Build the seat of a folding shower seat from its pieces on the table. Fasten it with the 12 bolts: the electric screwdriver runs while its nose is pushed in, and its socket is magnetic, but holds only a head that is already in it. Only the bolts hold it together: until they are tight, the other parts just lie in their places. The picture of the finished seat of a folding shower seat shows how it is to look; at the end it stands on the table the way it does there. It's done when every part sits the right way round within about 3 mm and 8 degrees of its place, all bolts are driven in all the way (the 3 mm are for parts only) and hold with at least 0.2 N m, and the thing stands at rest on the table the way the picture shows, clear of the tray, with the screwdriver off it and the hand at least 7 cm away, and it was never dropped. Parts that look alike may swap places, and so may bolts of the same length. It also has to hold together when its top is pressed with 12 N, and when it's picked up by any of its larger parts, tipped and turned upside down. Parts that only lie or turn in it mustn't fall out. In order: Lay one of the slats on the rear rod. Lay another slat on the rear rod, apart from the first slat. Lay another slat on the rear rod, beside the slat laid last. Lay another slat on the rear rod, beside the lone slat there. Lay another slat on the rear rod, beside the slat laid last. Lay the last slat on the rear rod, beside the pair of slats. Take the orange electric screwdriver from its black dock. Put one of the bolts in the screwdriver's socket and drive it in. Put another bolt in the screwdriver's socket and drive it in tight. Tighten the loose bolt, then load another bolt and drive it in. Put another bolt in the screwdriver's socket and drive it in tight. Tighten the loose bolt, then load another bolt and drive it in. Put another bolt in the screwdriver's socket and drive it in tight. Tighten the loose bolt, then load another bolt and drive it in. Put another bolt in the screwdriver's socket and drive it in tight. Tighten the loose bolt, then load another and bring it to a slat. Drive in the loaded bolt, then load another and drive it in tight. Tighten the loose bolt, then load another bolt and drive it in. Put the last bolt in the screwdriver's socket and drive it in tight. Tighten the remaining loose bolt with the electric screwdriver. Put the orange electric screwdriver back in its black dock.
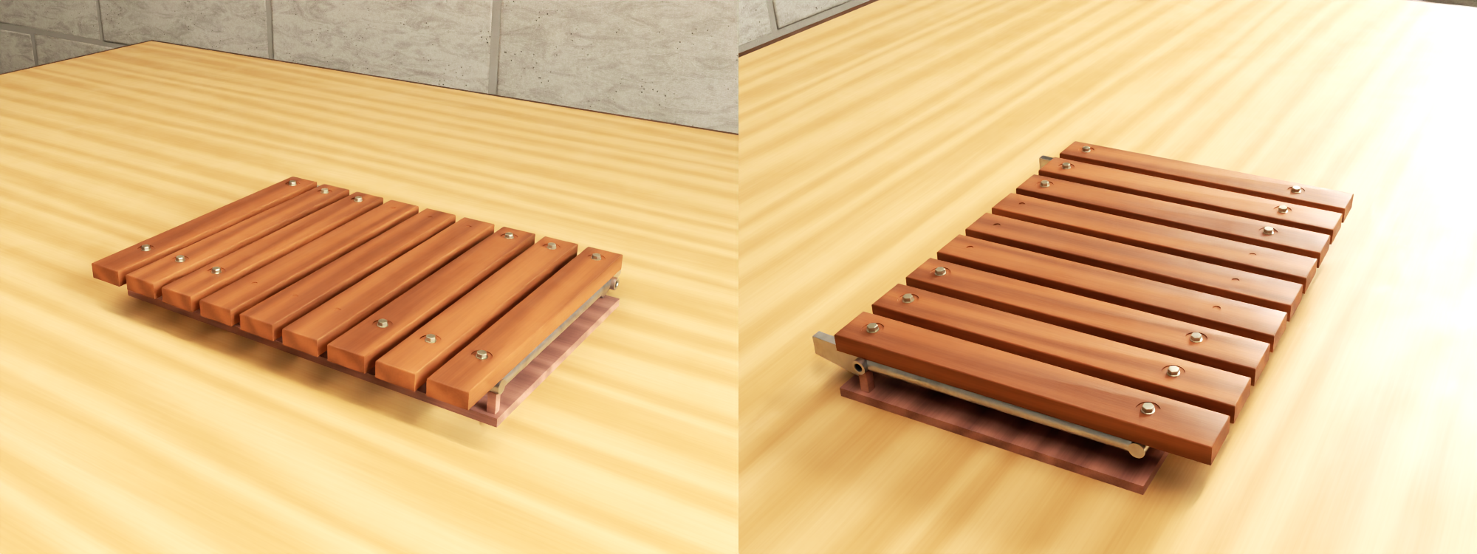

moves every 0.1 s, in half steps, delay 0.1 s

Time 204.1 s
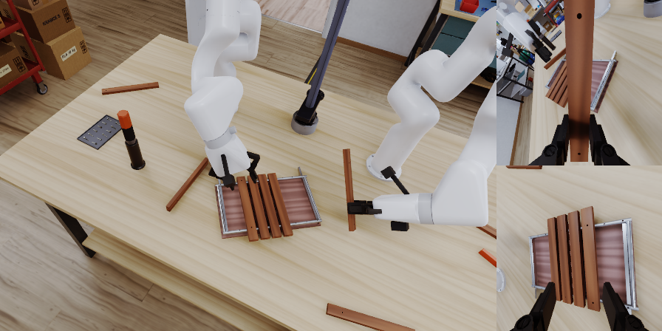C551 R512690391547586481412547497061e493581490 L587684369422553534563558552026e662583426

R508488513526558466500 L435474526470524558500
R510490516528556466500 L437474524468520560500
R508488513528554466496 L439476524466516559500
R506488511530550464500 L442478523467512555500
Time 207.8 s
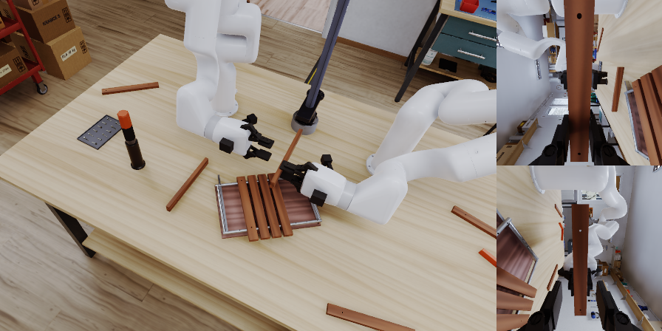C551 R528674408590502456501400499046e489582487 L539673390410500543500600500026e674609385

Le460454522
L500502500e429428539
Le411422550
Le408434552
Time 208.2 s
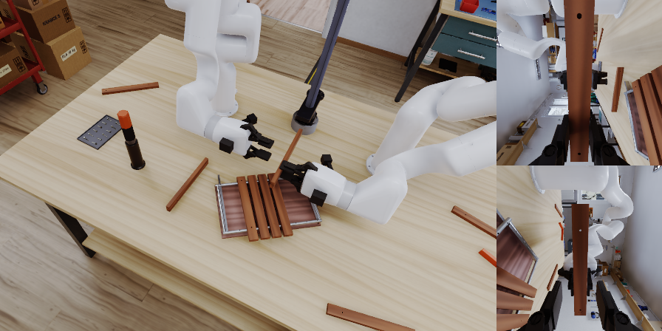C551 R528674408590502456501400499046e489582487 L539673390410500543500600500026e661596392

Le413448551
Le419460548
Le430472541
Le442482535
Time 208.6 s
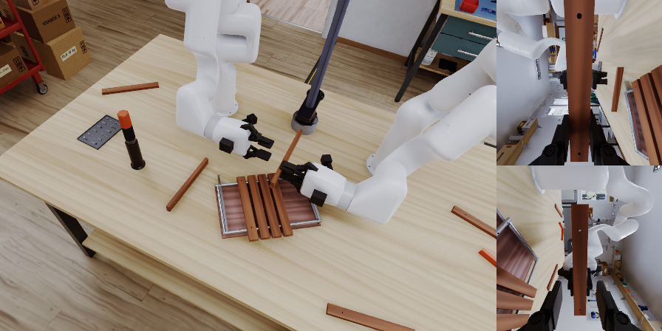C551 R528674408590502456501400499046e489582487 L539673390410500543500600500026e644587402

L500500500e459488526
L500498500
hold
hold
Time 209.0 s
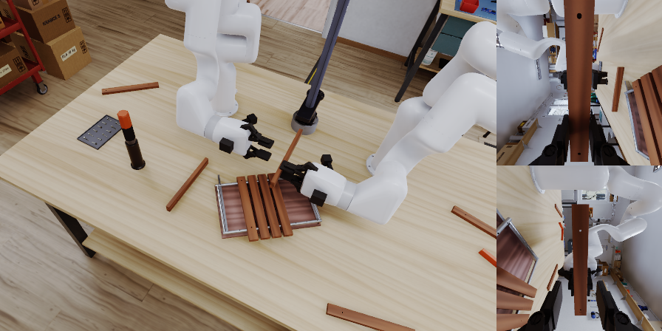C551 R528674408590502456501400499046e489582487 L539673390410500543500600500026e638585405

hold
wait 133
R507500497
R528498488498500500500
R543498483
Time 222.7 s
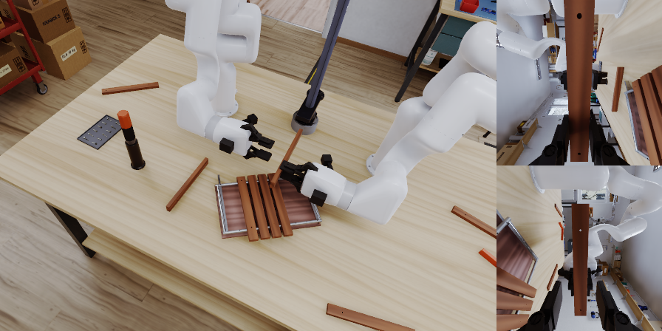C551 R530674406590501456501400499046e489582487 L539673390410500543500600500026e638585405

R543498485
R533500485
R529500486
R522500489
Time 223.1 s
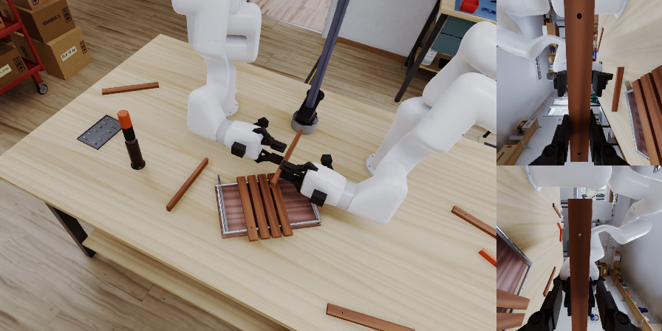C551 R538674403590501456501400500046e491582485 L539673390410500543500600500026e638585405

R513500494
hold
hold
R500500500500500500460
R500500500500500500460
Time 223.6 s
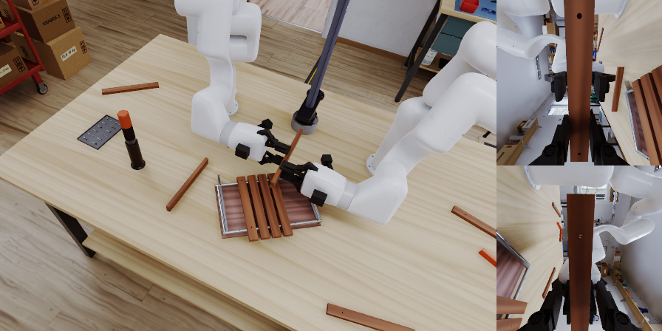C551 R540674403590501456501400500046e492582485 L539673390410500543500600500026e638585405

R500500500500500500460
hold
R500500500500500500463
hold
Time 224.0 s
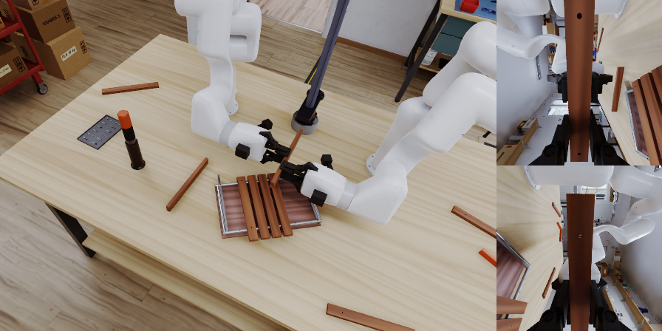C551 R540673402590501456501400500026e492582485 L539673390410500543500600500026e638586405

hold
hold
hold
hold
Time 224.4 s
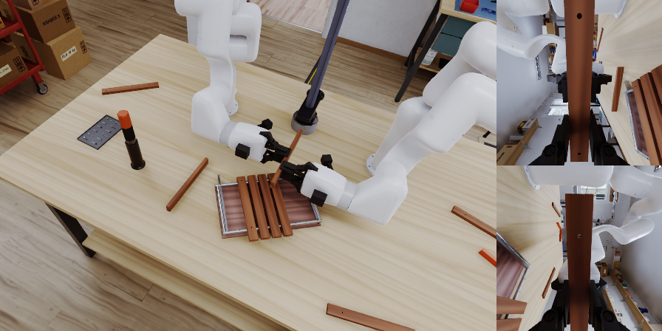C551 R540674403590501456501400500025e492582485 L539673390410500543500600500026e638585405

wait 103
L500500500502500500508
hold
L500498500502500500515
L500498500500500500513
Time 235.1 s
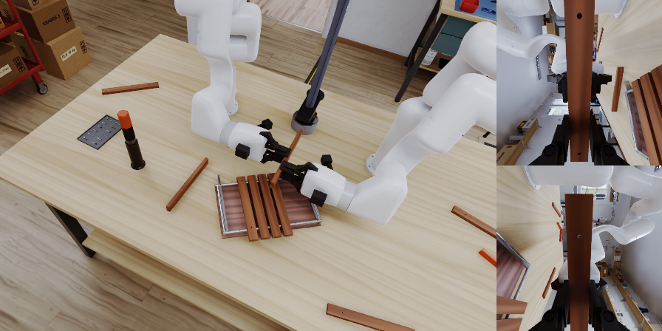C551 R540674403590501456501400499025e492582485 L539673390410500543500600500032e638586405

R500498500
hold
L500502500502500500506
hold
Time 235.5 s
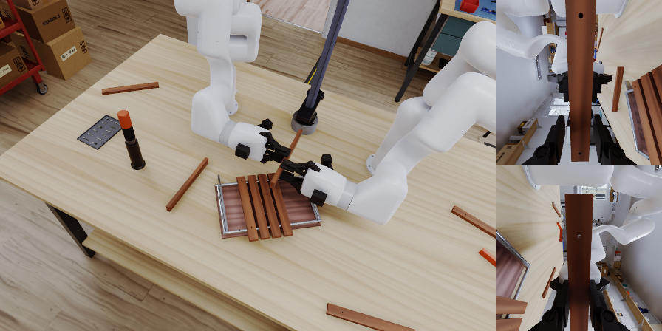C551 R540674403590501456501400500025e492582485 L539673390410499543500600500039e639586405

L500500500500500500500
hold
L504500499
L517500493
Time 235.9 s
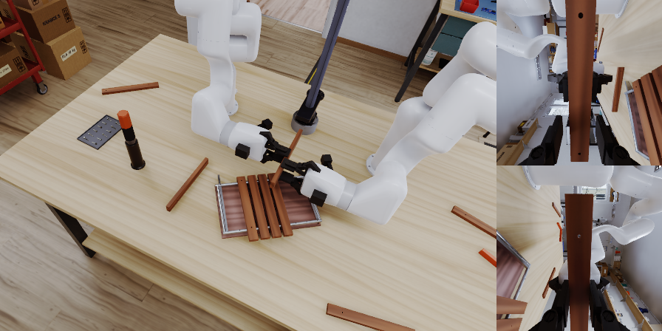C551 R540674403590501456501400500025e492582485 L539673390410499543500600500045e639586405

R498500502500500502500 L535500482
R489498504497500506500 L555500471
R485498506490500511500 L565502464496502497500e513496506
R492498497478496525500 L564506454487504494500
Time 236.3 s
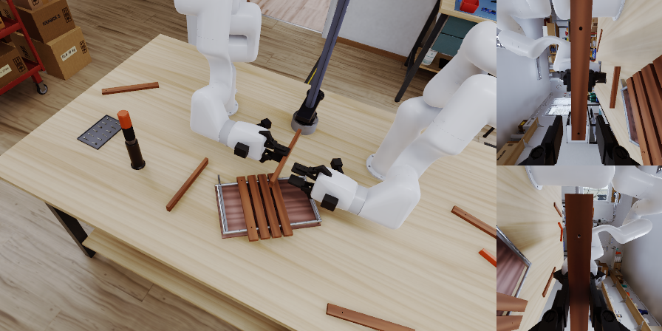C551 R538673403590503456505400503025e491582487 L550674384410501543501600499045e641585406

R508498491465494539500 L558510443473506490500
R515494484458492548500 L553518424456508483500
R516500488457490552500 L547524410443512476500
R514498486457488552500 L542526406437516474500
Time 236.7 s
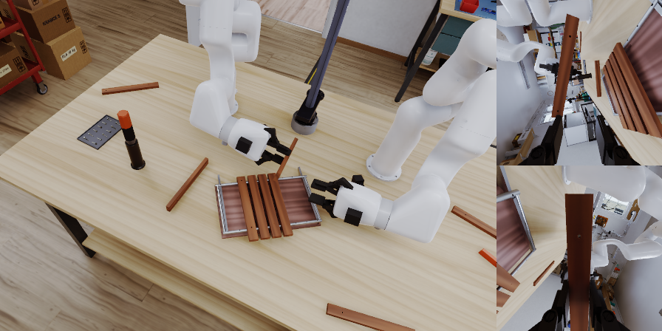C551 R540673401589517458530409528025e491581492 L560676372412520544510597476045e643584408

R516498486457486552500 L542528408437520474503e491498507
R518498487455482551500 L542528404436522471500
R516498486457480552500 L544528408440526470500
R516502486459476552500 L546526404440530468496
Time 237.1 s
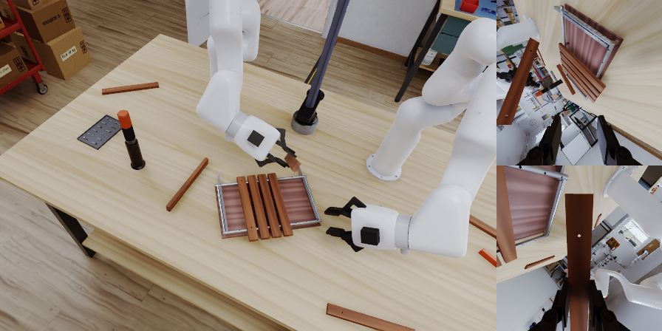C551 R544673398584537460555444562025e492580500 L571683350428558538520570431048e642584409

R514504486459472550500 L546528406444534469495
R514512490462468548500 L546528406445538467500
R511514492464468547500 L545528412451538464500
R510518491464466547500 L543524410454540462500
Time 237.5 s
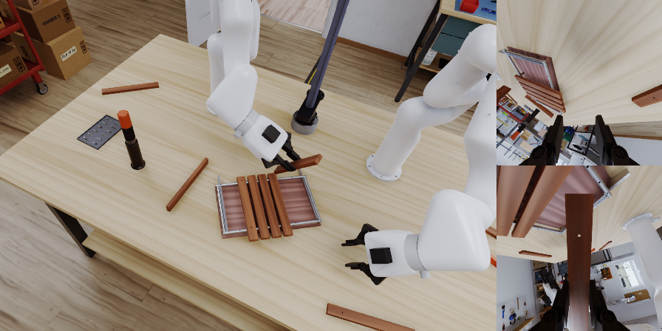C551 R546674396576555465551485585025e494580500 L582689331454585526511535407043e643586403

R509522493464462547500 L546524406458544461500
R505522493468460545500 L544524406460546459500
R505520493471458544500 L541524411464544460500e499526455
R505522495471454544500 L535526423469540465500
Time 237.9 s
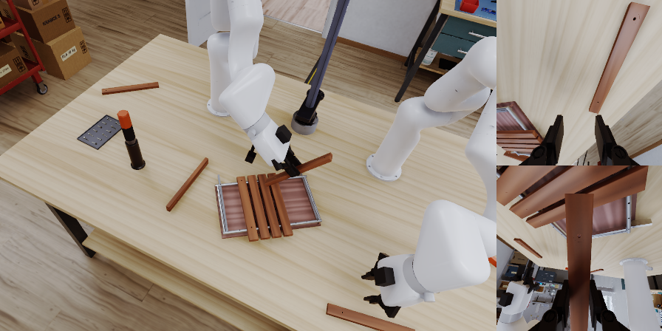C551 R548678394567568469528516595025e495580498 L591694314482598512490510401043e642590397

R509524497473452542500 L530532438476530472500
R505520493475452541500 L511536467486516484500e503520472
R505522493477448539500 L504538490
R505520493480448537500 L500526500
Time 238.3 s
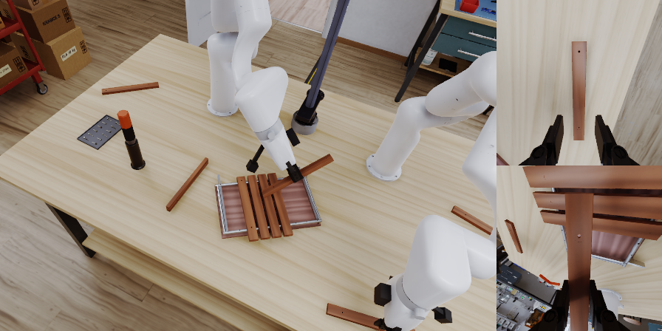C551 R549682393553581476484538591025e497581494 L596700303500600501473501404043e643595389

R505522495482446536500
R507520493484442536500
R505522495488442535500 L500502502
R505520495490442535500
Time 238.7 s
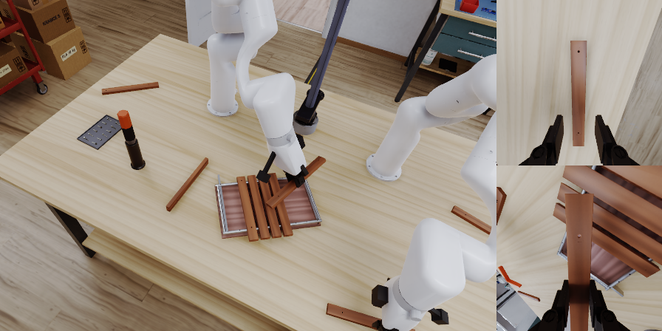C551 R551688392537592485436537567025e499582487 L596702303500600500473500404043e643596387

R505520495493440533500
R505520495495438532500
R503520494497438528500
R505520495501438529500
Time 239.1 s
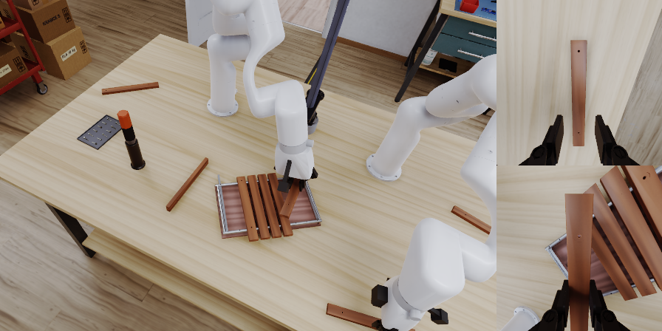C551 R552692391520598494407521529025e502585480 L596702304500600500473500404043e643596387

R505518495502440527500
R505520495502444525500
R503524496503454519500
R502532498502472512500
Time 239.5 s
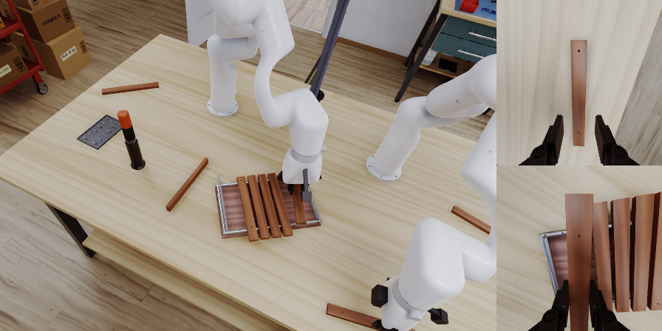C551 R553697390504600500401504490025e506588473 L596702304500600500473500404043e643596387

R502536498501486506500
R500538500e515512484
R500530500
R502518502
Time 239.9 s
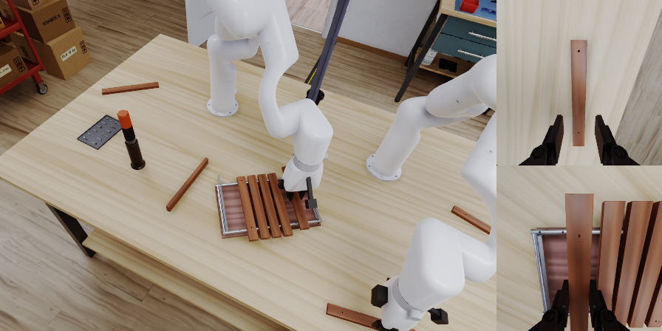C551 R553704390501600501401501483025e508591470 L596702304500600500473500404043e643596387

hold
hold
R500498500
hold
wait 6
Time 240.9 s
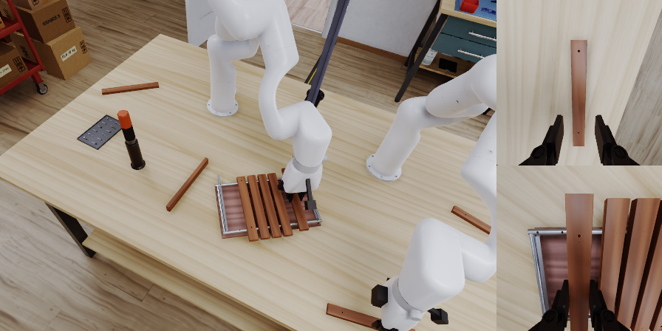C551 R553705390501600501401501484025e508591470 L596702304500600500473500404043e643596387

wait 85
R500502500 L500504500
R502510498 L500518500
R503516496 L500536500
R502518498 L502548500
R502514498 L504544501
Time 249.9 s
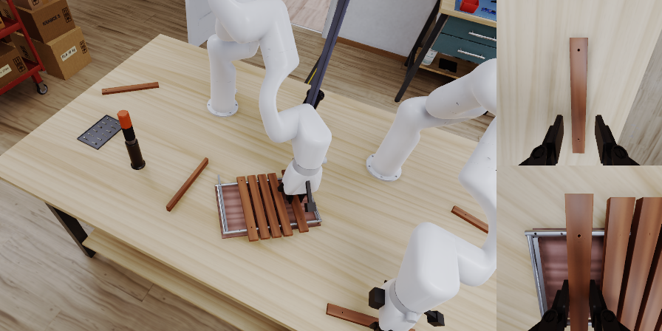C551 R553707390501600501401501484025e509592468 L596709304500600501473501404043e643599384

R500514500 L504538501
R500512502 L502532502
R500508500 L500526500
R500504500500500502515 L500522500500502500460
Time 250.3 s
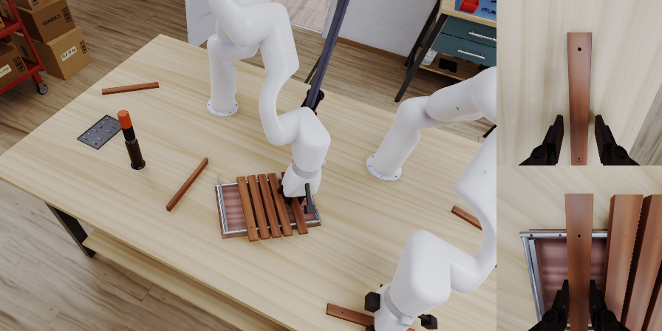C551 R553710390501600501401501484025e509592467 L596716304500600500473500404043e644601382

R500502500500500500505 L502514500500500500460
R500502502500500500500 L500504498498500500460
L500500498500500500465
hold
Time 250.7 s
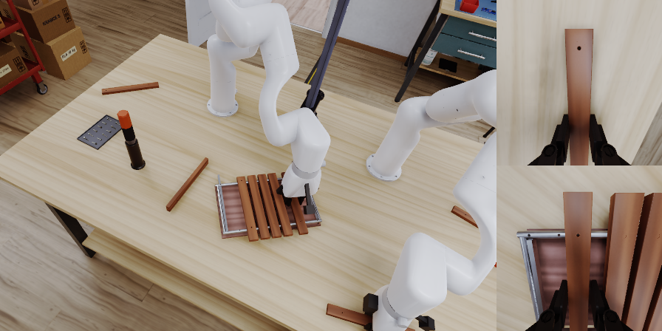C551 R553710390501600501401501484030e510593467 L597717304500600500473500404026e644602381

L500500500500500500500
hold
hold
hold
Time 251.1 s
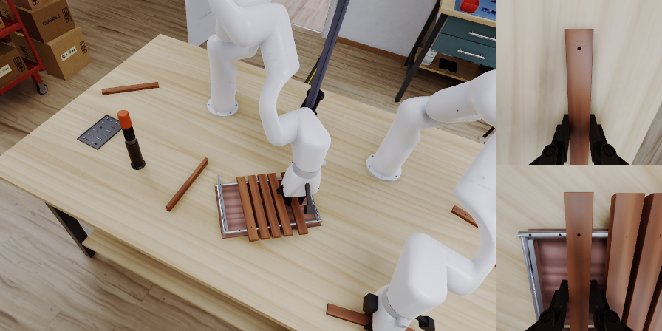C551 R553710390501600501401501484030e510593467 L597717304500600500473500404026e644602381

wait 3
R500498500
R500486500
R500476498
R502476498498506500500
R504488501500516500504
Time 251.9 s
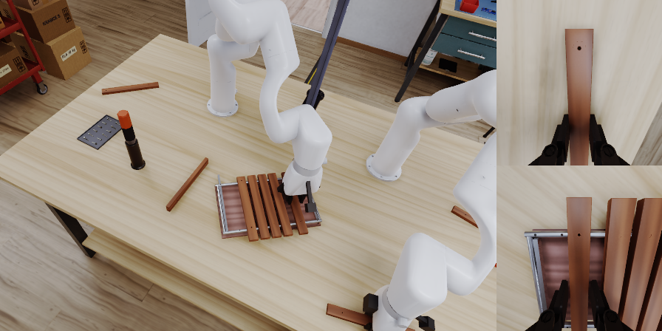C551 R553706390501600500401501485030e509591469 L597717304500600500473500404026e644602381

R508496501500540500500
R512500500500566500509
R514502502500582500500
R518502503500586500511
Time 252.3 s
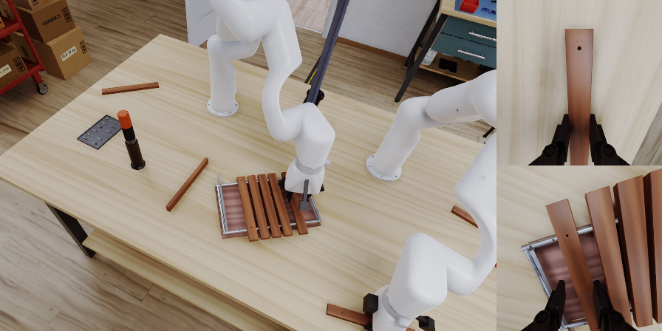C551 R556706390501600500404501526039e511592469 L597717304500600500473500404026e644602381

R516502503500588500500
R516504503500586500513
R514504502498586500500
R516504503498584500514
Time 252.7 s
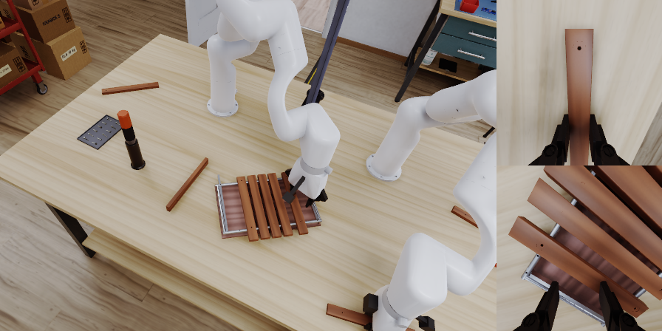C551 R559707390501600499432501574058e514592470 L597717304500600500473500404026e644602381

R515504505500580500500
R513508504500570500511
R506518501500542500500
R502526502500516500503
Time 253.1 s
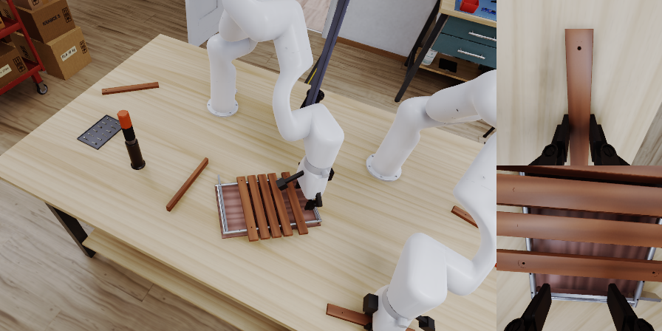C551 R562709391501600499482502598075e518593470 L597717303500600500473500404026e644602381

R494520499
R492506499
R486502498
R484500497
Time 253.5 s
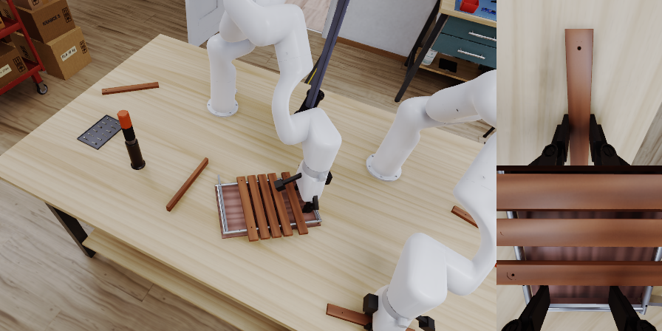C551 R560711391500600498483502598076e518594470 L597717304500600500473500404026e644602381

R486500498
R488502498
R492502499
R494500499
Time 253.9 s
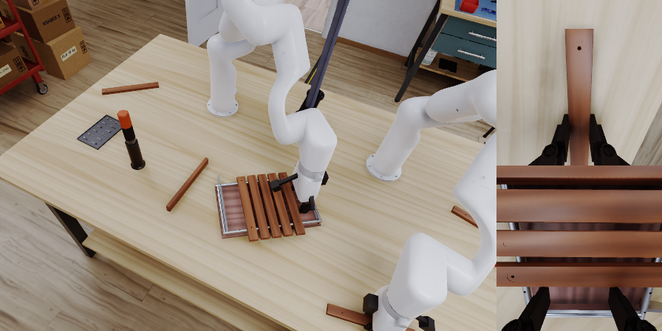C551 R558711390500600498483502598076e517594470 L597717303500600500473500404026e644602381

hold
hold
hold
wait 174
R502496500 L500494500
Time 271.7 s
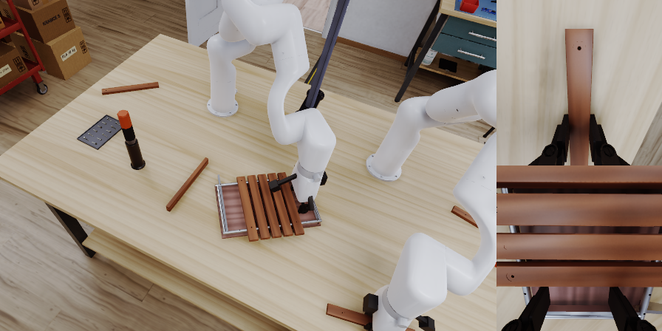C551 R557711390500600498483502598076e517594470 L597717303500600500473500404026e644602381

R508486503 L500472500
R512468504 L498450500e498476524
R510446504 L497436504500498500500
R492438501500498500494 L497444518502494500500
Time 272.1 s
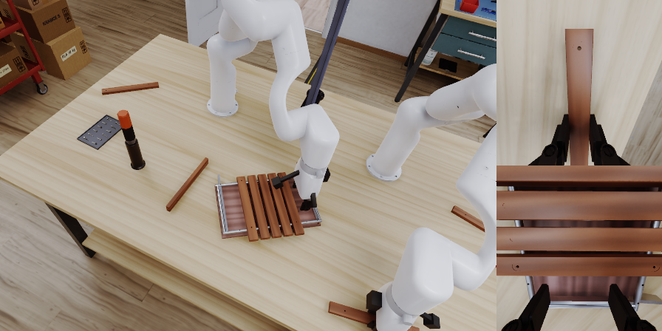C551 R559705391500600498483502598076e516591472 L596709304500600500473500404026e644598385

R464448498500490500500 L498454536500486500500
R434466497502484500486 L490466561500478500500
R405482501502476500500 L485484589502468500500e483454568
R394490501500472500491 L488492599500462500500
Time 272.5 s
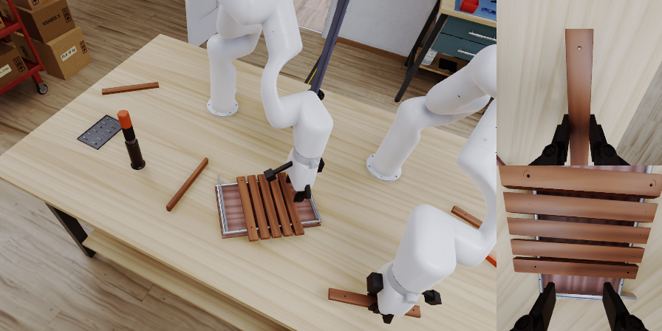C551 R547697390501600498472502596062e509587477 L594701316500600500489500401026e642590396

R388496504500470500500 L486498609500460500500
R386496502500470500490 L484496611500460500500
R385496499502470500500 L484498613502460500500
R381496497502470500493 L485498615502460500500
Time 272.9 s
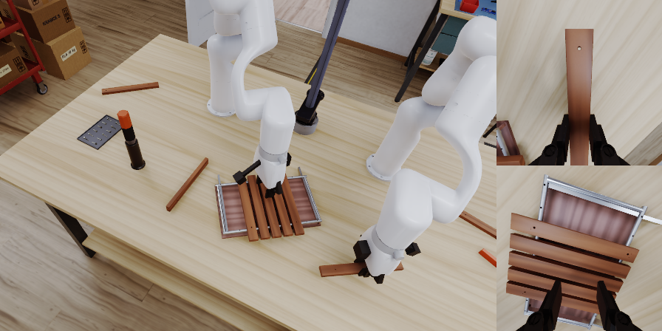C551 R523696391501600499451502587046e501584481 L591701339500600500518500402026e637582414

R383494497500470500500 L485498613500460500500
R383494499500470500497 L484496613500460500500e471492615
R387496500500470500500 L484498609502460500500
R387496498500470500500 L481498602502458500500
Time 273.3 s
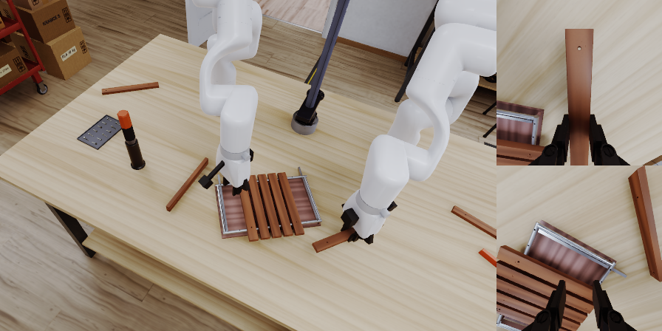C551 R499695390501600499433502574037e496583483 L587700362500600499546500411026e631580438

R384498501502470500497 L466498594502460500500
R385496499500470500494 L451494577500460500500e503510557
R388496502500470500500 L436494558502460500500
R392498503500472500500 L420494544502460500500
